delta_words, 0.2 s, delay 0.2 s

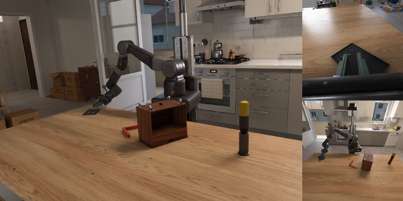R -461 457 1885, -67 36 -64, -69 -2 72, 20. Base. Camera 503, -2 23 97, 100 7 0

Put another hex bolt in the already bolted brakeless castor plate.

R right 5 down 11 near 15 tipaway 1 cw 6 tipright 2 B500500500
